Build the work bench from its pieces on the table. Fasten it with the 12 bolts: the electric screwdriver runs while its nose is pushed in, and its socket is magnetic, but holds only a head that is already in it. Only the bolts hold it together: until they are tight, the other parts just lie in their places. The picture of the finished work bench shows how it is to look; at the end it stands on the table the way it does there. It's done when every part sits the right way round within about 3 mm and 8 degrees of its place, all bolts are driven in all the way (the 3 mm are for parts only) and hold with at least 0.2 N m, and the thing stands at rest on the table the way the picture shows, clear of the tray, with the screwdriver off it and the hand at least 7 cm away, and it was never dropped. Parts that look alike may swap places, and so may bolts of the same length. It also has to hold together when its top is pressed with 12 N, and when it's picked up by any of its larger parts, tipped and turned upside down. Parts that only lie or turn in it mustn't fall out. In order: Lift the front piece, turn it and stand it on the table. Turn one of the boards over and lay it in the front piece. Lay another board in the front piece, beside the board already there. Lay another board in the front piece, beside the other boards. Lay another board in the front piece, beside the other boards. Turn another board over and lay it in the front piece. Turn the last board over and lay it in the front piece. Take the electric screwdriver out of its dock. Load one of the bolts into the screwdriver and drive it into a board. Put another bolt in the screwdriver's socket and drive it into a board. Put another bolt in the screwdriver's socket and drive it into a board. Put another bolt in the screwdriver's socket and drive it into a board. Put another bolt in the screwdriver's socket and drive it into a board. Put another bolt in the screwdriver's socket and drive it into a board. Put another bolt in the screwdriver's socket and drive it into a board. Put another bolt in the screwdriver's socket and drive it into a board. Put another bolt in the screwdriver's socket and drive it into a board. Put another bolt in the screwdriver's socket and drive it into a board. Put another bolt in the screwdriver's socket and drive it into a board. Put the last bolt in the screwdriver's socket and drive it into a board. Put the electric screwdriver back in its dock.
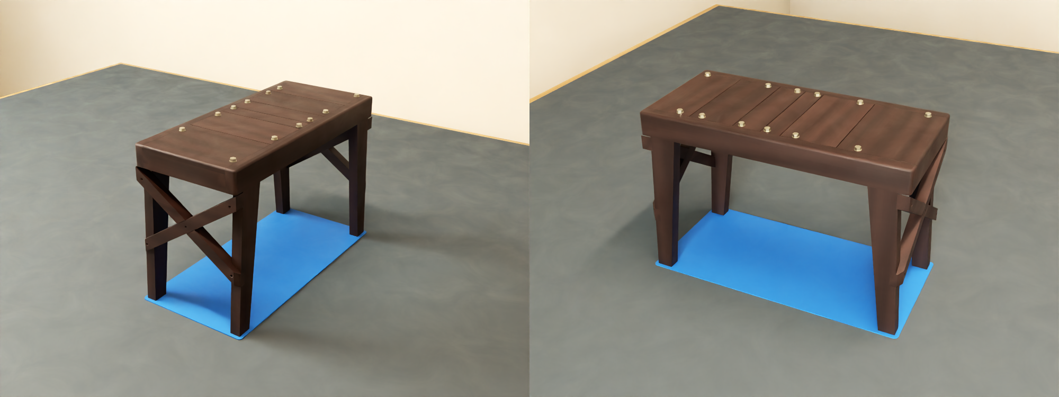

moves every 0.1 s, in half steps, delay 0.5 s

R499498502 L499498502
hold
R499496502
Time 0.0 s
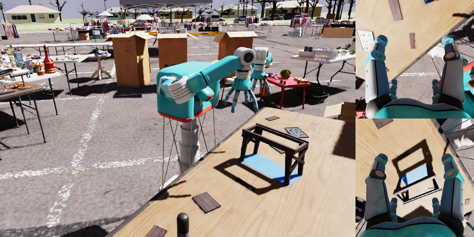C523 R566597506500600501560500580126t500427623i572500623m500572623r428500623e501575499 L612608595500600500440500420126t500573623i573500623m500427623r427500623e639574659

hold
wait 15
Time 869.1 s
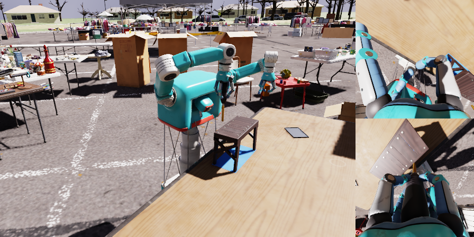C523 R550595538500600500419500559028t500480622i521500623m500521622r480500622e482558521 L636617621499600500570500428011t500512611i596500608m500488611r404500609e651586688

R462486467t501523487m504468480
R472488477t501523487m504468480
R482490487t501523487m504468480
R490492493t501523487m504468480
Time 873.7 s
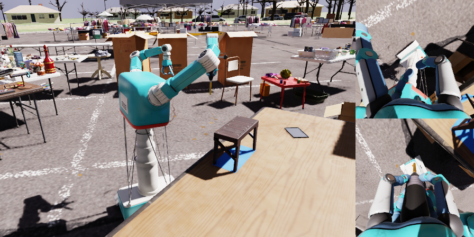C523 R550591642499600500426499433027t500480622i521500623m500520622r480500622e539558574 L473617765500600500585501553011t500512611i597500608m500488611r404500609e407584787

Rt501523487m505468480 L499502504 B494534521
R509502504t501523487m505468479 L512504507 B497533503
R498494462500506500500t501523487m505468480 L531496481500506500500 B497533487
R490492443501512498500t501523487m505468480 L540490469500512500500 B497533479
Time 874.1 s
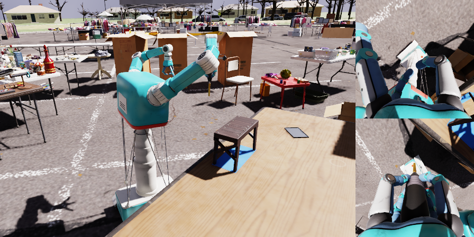C523 R544591632499600500421499438027t500480622i521500623m500520622r480500622e530559564 L476616760500600500588500547011t500512611i597500608m500488611r404500609e411585785

R493494458500510500500t501523487m505468480 L537496480500510500500 B496532477
R496496478500506500500t501523487m505468480 L524500490500506500500 B496531473
R495494479500504500500t501523487m505468480 L514498488500504500500 B497530471
R496494482500504500500t501523487m505468480 L509496487 B497529469
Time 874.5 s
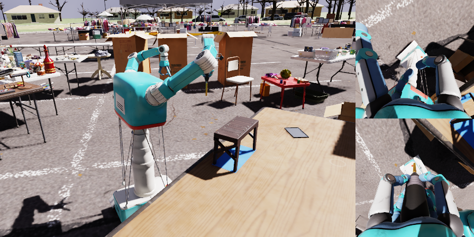C523 R544591636499600499423499436027t500480622i521500623m500520622r480500622e531559565 L472617761500600499586500550011t500512611i597500608m500488611r404500609e409586785

R496494482500504500500t501523487m505468479 L511496488501504498500 B497528460
R495496476500504500500t501523487m505468479 L516496482 B497526457
R495496476t501523487m505468479 L516496482500504500500 B497525454
R495496479500504500500t501523487m505468480 L513498485500504500500 B497523450
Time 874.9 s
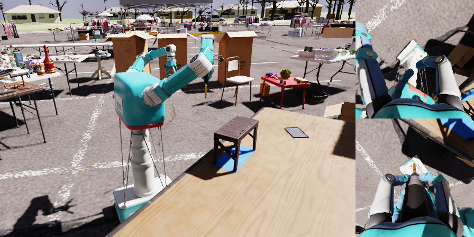C523 R540591619499600500415500448027t500480622i521500623m500520622r480500622e522561551 L487617753499600500593501537011t500512611i597500608m500488611r404500609e428586786

R494494481t501523487m505468480 L509498484500504500500 B497521448
R494494481500502500500t501523487m505468480 L509496484 B497519444
R494496481500504500500t501523487m505468480 L510496483500504500500 B498517439
R493496480t501523487m505468480 L510496480 B499515436
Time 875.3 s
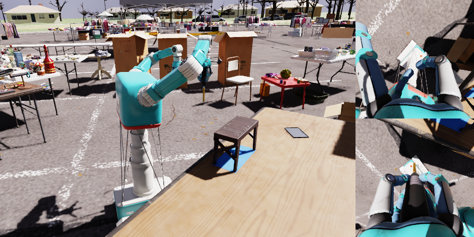C523 R534591602499600500408499461027t500480622i521500623m500520622r480500622e505562537 L501616743500600500597500523011t500512611i597500608m500488611r404500609e450587784

R490494480498504499500t501523487m505468480 L508498479500504500500 B499513431
R488494479500504500500t501523487m505468480 L509498477500504500500 B499511426
R486494478500504500500t501523487m505469480 L506496475500504500500 B500508425
R490496483t501523487m505469480 L502496480 B501506425
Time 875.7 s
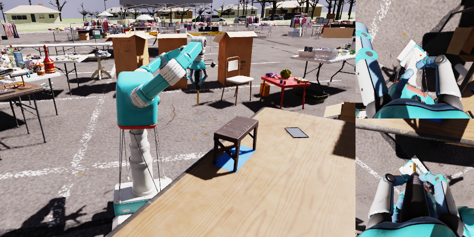C523 R522591582499600500402499479027t500480622i521500623m500520622r480500622e482563524 L517616727500600500600500504011t500512611i597500608m500488611r404500609e475587777

R492496487500502500500t501523487m505469480 L500498483500502500500 B501504420
R487494483500502500500t501523487m505469480 L500498480 B501501417
R485494484500502500500t501523487m505469480 L497496480498502499500 B502498418
R489496487t501523487m505469480 L496498485 B503495417
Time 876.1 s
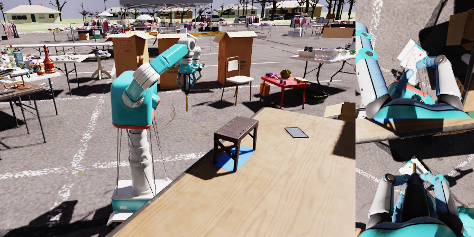C523 R503591561499600501400499503027t500480622i521500623m500520622r480500622e450565515 L532616703500600500598501480011t500512611i597500608m500488611r404500609e504587762

R493496490t501523487m505469480 L497498488500502500500 B503493414
R488494489500502500500t501523487m505469480 L495496484 B502491414
R488496489t501523487m505469480 L492496487 B502487416
R493496493t501523487m505469480 L491498491 B502484416
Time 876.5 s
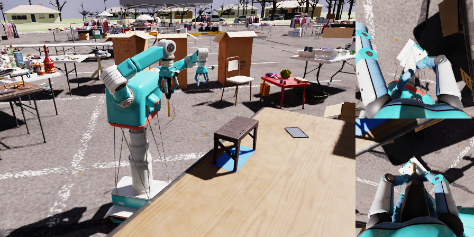C523 R478591544500600501404499528027t500480622i521500623m500520622r480500622e415566514 L542616674500600500590500457011t500512611i597500608m500488611r404500609e530587738

R496494492t501523487m505469480 L491498496 B502481421
R503496490500498500500t501523487m505469480 L493498500500498500500 B500479425
R500494493500496500500t501523487m505469480 L492496504 B500476425
R495494494t501523487i466500476m505469480 L491496499 B500473421
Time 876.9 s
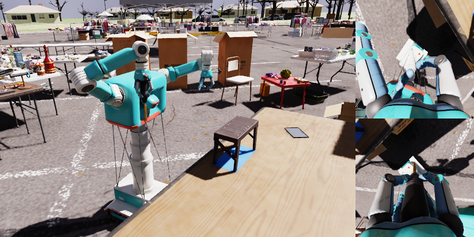C523 R448591534500600501415499552027t500480622i521500623m500520622r480500622e379568523 L544616642500600500575500434011t500512611i597500608m500488611r404500609e552587706

R483496493t501523487m505469480 L487496488 B501470418
R481496496498502499500t501523487m505469480 L485496487 B501468419
R487494498t501523487m505469480 L486496495 B503465423
R495494496t501523487m505469480 L493498500 B505462421
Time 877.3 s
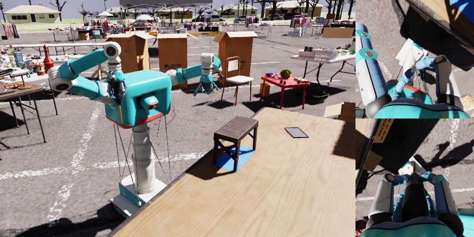C523 R420591531500600501430499571027t500480622i521500623m500520622r480500622e352568539 L539617613500600500557500418011t500512611i597500608m500488611r404500609e564586674

R490496493t501523487m505469480 L491498499 B507460427
R502498487502496501500t501523487m505469480 L501498506500496500500 B506457441
R519494487499492502500t501523487m505469480 L512496521500492500500 B506455450
R523492482499492502500t501523487m505469480 L515496523499492502500 B506452456
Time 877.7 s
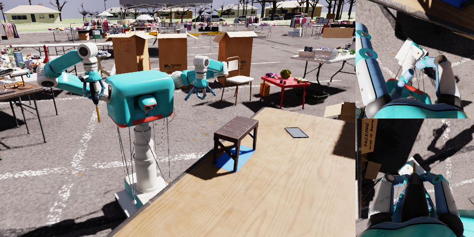C523 R391591537500600501449500586027t500480622i521500623m500520622r480500622e327569564 L526616588500600500536500407011t500512611i597500608m500488611r404500609e566586638

R512496479500494500500t501523487m505469480 L508498513500494500500 B505450457
R501496488500496500500t501523487m505469480 L501498508 B504449459
R501494496500496500500t501523487m505469480 L500496510500498500500 B503447464
R503494492500496500500t501523487m505469480e506494499 L503496510500496500500 B503444469
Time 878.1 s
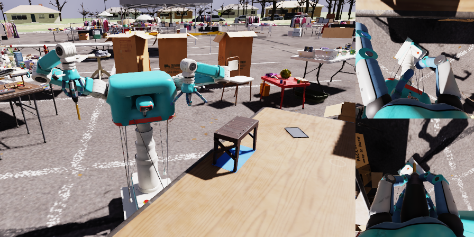C523 R364591548500600501472499596027t500480622i521500623m500520622r480500622e312569589 L508617565500600500512500401011t500512611i597500608m500488611r404500609e562586604

R503496490500496500500t501523487m505469480 L504498508500496500500 B502443472
R503494490t501523487m505469480 L502498507500496500500 B502441474
R503494492500498500500t501523487m505469480 L504496508 B502440476
R499496494500496500500t501523487m505469480 L502496507500498500500 B502438482
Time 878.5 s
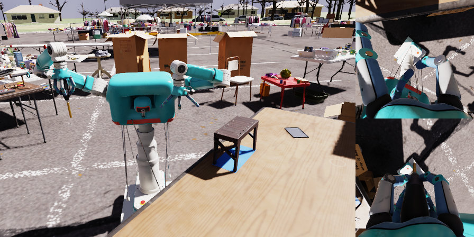C523 R350591556500600501486500599027t500480622i520500623m500520622r480500622e306568607 L495616552500600500497500400011t500512611i597500608m500488611r404500609e555586580

R501498488500496500500t501523487m505469480 L505498506500496500500 B501436488
R507494488500496500500t501523487m505469480 L510496510500496500500 B500435492
R510492490500496500500t501523487m505469480 L513496512500496500500 B500434497
R507494493499496502500t501523487m505469480 L510496510500496500500 B499433494
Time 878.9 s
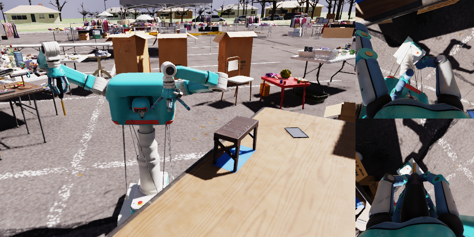C523 R340590565500600501498499600027t500480622i520500623m500520622r480500622e304567622 L483616544500600500486500401011t500512611i597500608m500488611r404500609e547586563

R498496499t501523487m505469480 B498433498
R502496497500498500500t501523487m505469480 L504496505500498500500 B498432502
R506494499t501523487m505469480 L507496507 B498433495
R496494509t501523487m505469480 L496498505 B503433493
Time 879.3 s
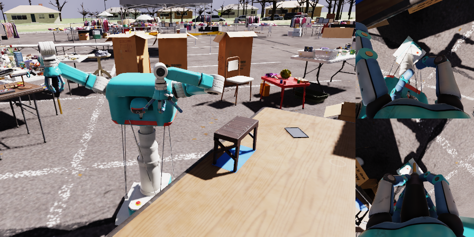C523 R335591568501600501502499600027t500480622i520500623m500520622r480500622e304567627 L477616540500600501481501402011t500512611i597500608m500488611r404500609e544585555

R495498504t501523487m505469480 L496498502 B514432506
R508498479500496500500t501523487m505469480 L513500499500496500500 B520432517
R520496465500494500500t501523487m505469480 L527500500500494500500 B514432520
R519492484500494500500t501523487m505469480 L523496512500494500500 B505432523
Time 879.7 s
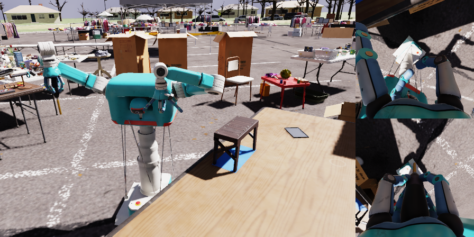C523 R335591568500600501502499600027t500480622i520500623m500520622r480500622e304566628 L477616540500600501481501402011t500512611i597500608m500488611r404500609e543585553

R514490501t501523487m505469480 L519490521499496502500 B501432530
R517494490500496500500t501523487m505469480 L521496512499496502500 B502433529
R508498489500498500500t501523487m505469480 B504434525
R504500491500498500500t501523487m505469480 L504498501501498498500 B508435541
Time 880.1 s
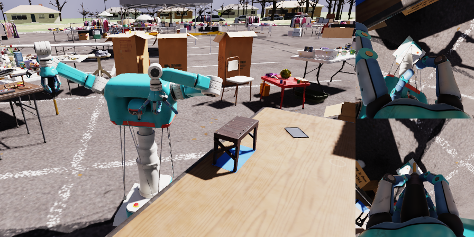C523 R330591562500600501504499600027t500480622i520500623m500520622r480500622e303566623 L472617531500600501479501402011t500512611i597500608m500488611r404500609e541585543

R521494485500494500500t501523487m505469480 L524494515500494500500 B510435557
R538492471500490500500t501523487m505469480 L543496519499490502500 B512437567
R538494468500490500500t501523487m505469480 L543498519500490500500 B514439573
R530496472500492500500t501523487m505469480 L532498514501492498500 B516441580
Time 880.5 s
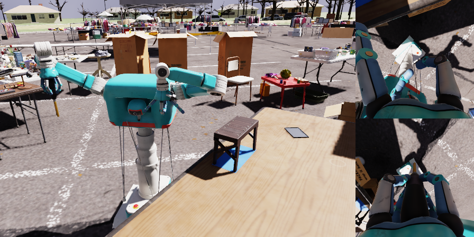C523 R336591555500600501498499600027t500480622i520500623m500520622r480500622e304565613 L479617533499600500485500401011t500512611i597500608m500488611r404500609e546585548

R529496481500492500500t501523487m505469480e521488481 L528496516500492500500 B518443586
R531494488497494500500t501523487m505469480 L529496518500494500500 B520446590
R529494491497494500500t501523487m505469480 L527498514500496500500 B522449594
R527496493500496500500t501523487m505469480 L522498514500496500500 B524452599
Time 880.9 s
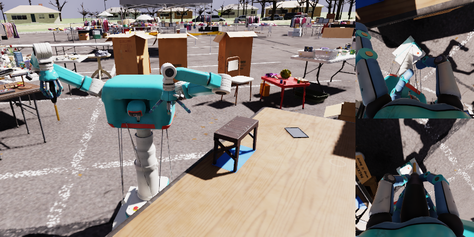C523 R347591537500600501484499599027t500480622i520500623m500520622r480500622e310564589 L491616535499600500499500400011t500512611i597500608m500488611r404500609e559585560

R529496494500496500500t501523487m505469480r530499480 L523496516500496500500 B525455604
R530494497500496500500t501523487m505469480r530499480 L523496516500496500500e510492534 B527459606
R526494502500496500500t501523487m505469480r530499480 L521498515500496500500 B529463607
R523496502t501523486i466499476m505469480r530499480 L519498511 B530466609
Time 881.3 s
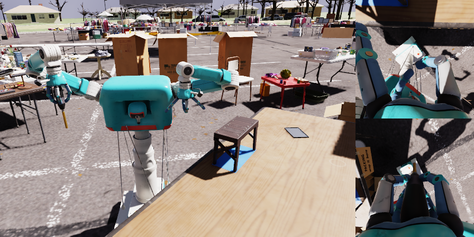C523 R369591513500600500463500593027t500480622i520500623m500520622r480500622e322562556 L511616543500600500521500402011t500512611i597500608m500488611r404500609e571585582

R524496505500498500500t501523486i466499476m505469480r530499480 L517498515500498500500 B531469613
R521494508i466499476m505469480r530499480 L516496519 B533473613
R517494510t501523487i466499476m505469480r530499480 L515496513 B534477612
R513496509t501523487i466499476m505469480r530499480 L513498509 B534481613
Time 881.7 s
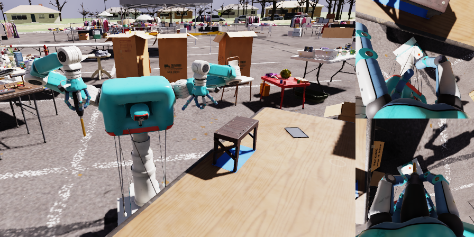C523 R400591491500600501440500580027t500480622i520500623m500520622r480500622e344561520 L530616556500600500545500411011t500512611i597500608m500488611r404500609e577584611

R512496511t501523487i466499476m505469480r530499480 L512498511 B534484612
R509494511t501523487i466499476m505469480r530499480 L512496511 B535488609
R505494511t501523487i466499476m505469480r530499480 L510496507 B535491607
R503496510t501523487i466499476m505469480r530499480 L509498504 B534494606
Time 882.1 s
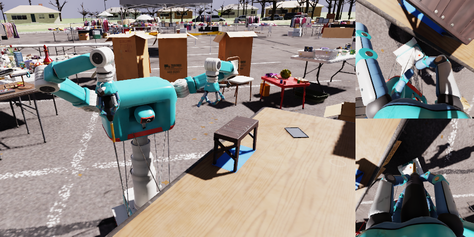C523 R438591477500600501422499562027t500480622i520500623m500520622r480500622e376561489 L546616573500600500566500425011t500512611i597500608m500488611r404500609e575584640

R503496512500502500500t501523487i466499476m505469480r530499480 L510498507500502500500 B533497603
R499494512t501523487i466499476m505469480r530499480 L509498504500504500500 B532500594
R486494505500506500500t501523487i465499476m505469481r530499481 L510496493500506500500 B530502582
R477496498500508500500t501523487i465499476m505469481r530499481 L514496481500508500500 B527505570
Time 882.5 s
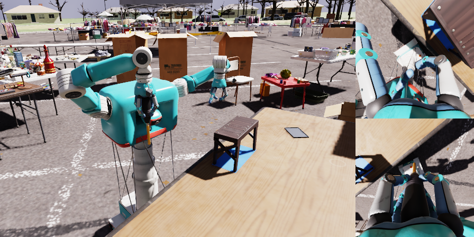C523 R475591472500600501409499542027t500480622i520500623m500520622r480500622e411560467 L557616592500600500582500443011t500512611i597500608m500488611r404500609e566584663

R470496493500510500500t501523487i466499476m505469480r530499480 L518496476500510500500 B524507558
R467494491500512500500i466499476m505470480r530499480 L517498473500510500500 B521510543
R462494485500512500500i466499476m505470480r530499480 L520498465500512500500 B519511528
R460496481500512500500i466499476m505470480r530499480 L523496462501512498500 B516513518
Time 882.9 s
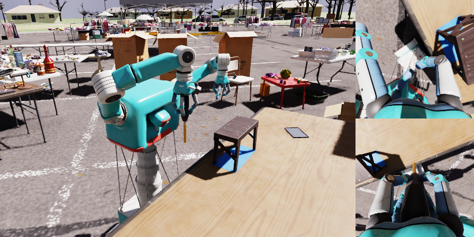C523 R512591477499600501402499519027t500480622i520500623m500520622r480500622e451560453 L563616612500600500593500464011t500512611i597500608m500488611r404500609e552584682

R467494481500512500500i466499476m505470480r530499480 L522496466501512498500 B513514510
R468492486500508500500i466499476m505470480r530499480 L512496477500508500500 B510515507
R475492494498506499500i466499476m505470480r530499480 L505496486498506499500 B508516504
R485496497i466499476m505470480r530499480 L503498490 B506516504
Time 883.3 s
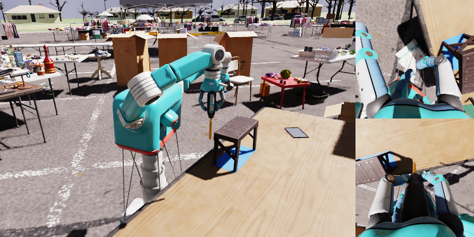C523 R534591483499600500400499506026t500480622i520500623m500520622r480500622e477560446 L568617623499600500597501477011t500512611i597500608m500488611r404500609e545585688

R491496499500502500500i466499476m505470480r530499480 L502496494500502500500
R494496498i466499476m505470480r530499480 L502496497500502500500
R496496499i466499476m505470480r530499480
R497496500i466499476m505470480r530499480e493494500 L498498499
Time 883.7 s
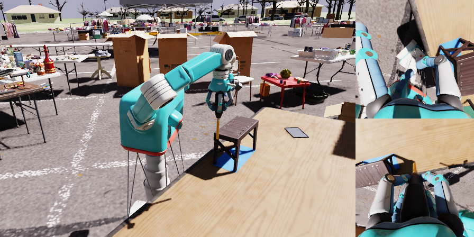C523 R537591481499600500400499508026t500480622i520500623m500520622r480500622e480561442 L574616621499600500597501475011t500512611i597500608m500488611r404500609e549586685

R497494500500502500500i466499476m505470480r530499480
Rt501523487i466499476m505470481r530499481
Ri466499476m505470480r530499480
Rt501523487i466499476m505470481r530499481
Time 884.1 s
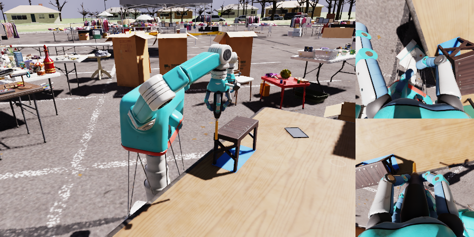C523 R536591480499600500400499509026t500480622i520500623m500520622r480500622e480562442 L575616620500600500596500473011t500512611i597500608m500488611r404500609e550587684

Ri466499476m505470480r530499480
Rt501523487i466499476m505470481r530499481
Rt501523487i466499476m505470481r530499481 B500500500
R497496498t501523487i466499476m505470481r530499481
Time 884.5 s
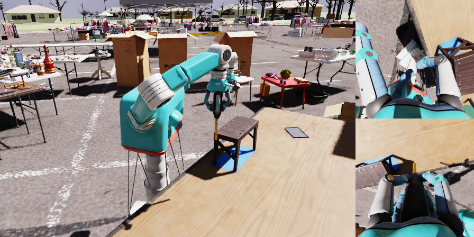C523 R536591480499600500401499510026t500480622i520500623m500520622r480500622e479561442 L575616620500600500596500473011t500512611i597500608m500488611r404500609e550586684

R490498490t501523486i466499476m505470480r530499480
R487504473t501523487i466499476m505470481r530499481
R483508458i466499476m505470480r530499480 L502500497
R476508445t501523487i466499476m505470481r530499481
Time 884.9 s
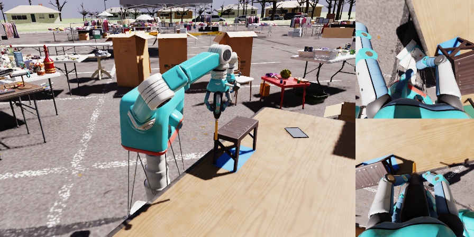C523 R536591480499600500401499510026t500480622i520500623m500520622r480500622e479561442 L575617620500600500596500473011t500512611i597500608m500488611r404500609e549586684

R469510433t501523486i466499476m505470480r530499480
R466514424t501523486i466499476m505470480r530499480
R466516421t501523486i466499476m505470480r530499480
R464514420t501523487i466499477m505470481r530499481
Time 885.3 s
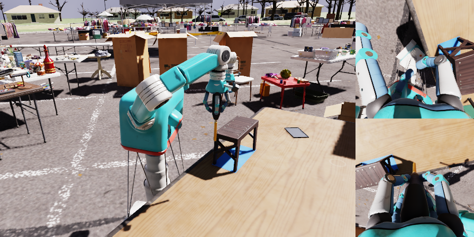C523 R534592476499600500400499510026t500480622i520500623m500520622r480500622e476563439 L575617620500600500596500474011t500512611i597500608m500488611r404500609e550586684

R464514420t501523487i466499477m505470481r530499481
R466516421t501523487i466499476m505470481r530499481
R466518421t501523487i465499476m505470481r530499481
R466518421t501523487i466499476m505470481r530499481
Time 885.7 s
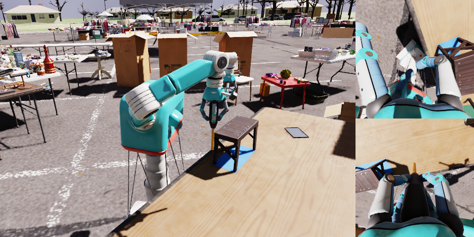C523 R529596461499600501400499510026t500480622i520500623m500520622r480500622e466569433 L575617620500600500596500474011t500512611i597500608m500488611r404500609e550586684

R464516420t501523487i466499477m504470481r530498481
R467516419t501523487i466499477m504470481r530498481
R470516419t501523487i466499476m504470481r530498481 L498496503
R470516419t501523487i466499476m504470481r530498481
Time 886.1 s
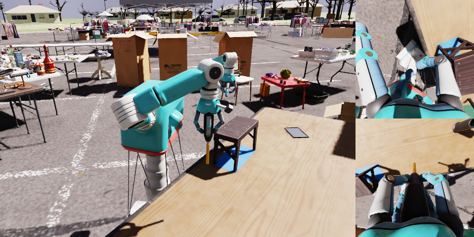C523 R522601443499600501400499510026t500480622i520500623m500520622r480500622e455575430 L575617620500600500596500474011t500512611i597500608m500488611r404500609e550586684

R467514419t501523487i466499476m504470481r530498481
R466514418497500500500t501523487i466499476m504470481r530498481
R466516418t501523486i466498476m504470480r530498480
R466516421t501523487i466498477m504470481r530498481
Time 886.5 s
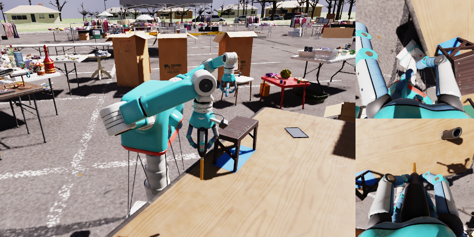C523 R515606425499600501400499510026t500480622i520500623m500520622r480500622e447579429 L575617620500600500596500474011t500512611i597500608m500488611r404500609e550586684

R466516421t501523487i466498477m504470481r530498481
R468516425t501523487i466498476m504470481r530498481
R472518433t501523487i466498476m504470481r530498481
R476520445t501523487i466498476m504470481r530498481
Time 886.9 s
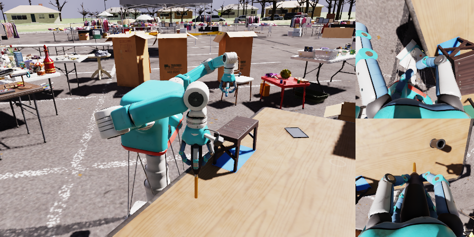C523 R508610407499600500400499510026t500480622i520500623m500520622r480500622e444582428 L575617620500600500596500473011t500512611i597500608m500488611r404500609e550586684

R481520459t501523487i466498477m504470481r530498481
R487514473t501523487i466498477m504470481r530498481
R494508488t501523487i466498476m504470481r530498481
R497504498t501523487i466498476m504470481r530498481
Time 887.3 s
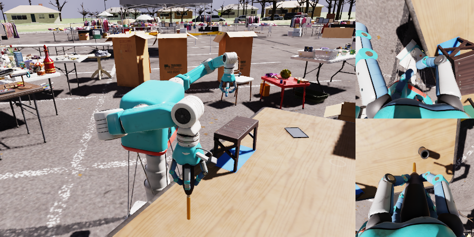C523 R502615390500600500400499510026t500480622i520500623m500520622r480500622e444583428 L575617620500600500596500474011t500512611i597500608m500488611r404500609e550586684

Rt501523487i466498476m504470481r530498481
R499494502t501523487i466498476m504470481r530498481
Rt501523487i466498476m504470481r530498481
Rt501523487i466498476m504470481r530498481
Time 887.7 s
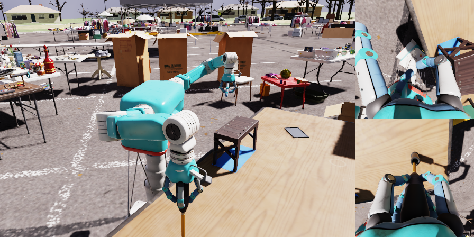C523 R499620382500600500400500510026t500480622i520500623m500520622r480500622e445583428 L575617620500600500596500474011t500512611i597500608m500488611r404500609e550586684

Rt501523487i466498476m504470481r530498481
Rt501523487i466498476m504470481r530498481
Rt501523487i466498476m504470481r530498481
Rt501523487i466498476m504470481r530498481
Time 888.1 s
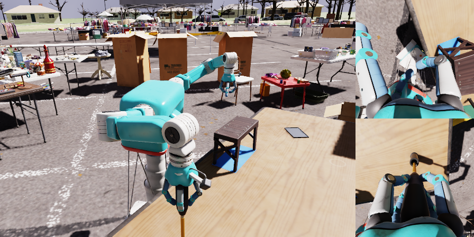C523 R499621382499600500400499510026t500480622i520500623m500520622r480500622e445583428 L575617620500600500596500474011t500512611i597500608m500488611r404500609e550586684

Rt501523487i466498476m504470481r530498481
Rt501523487i466498476m504470481r530498481
Rt501523487i466498476m504470481r530498481
R499496502t501523487i466498476m504470481r530498481
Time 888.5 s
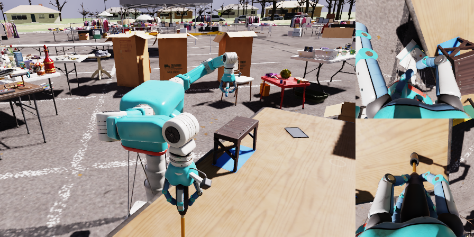C523 R499621382499600500400499510026t500480622i520500623m500520622r480500622e445583428 L575617620500600500596500473011t500512611i597500608m500488611r404500609e550586684

R499500502t501523487i466498476m504470481r530498481
R496504502t501523487i466498476m504470481r530498481
R496506502498500499500t501523487i466498476m504470481r530498481
R497504500t501523487i466498476m504470481r530498481
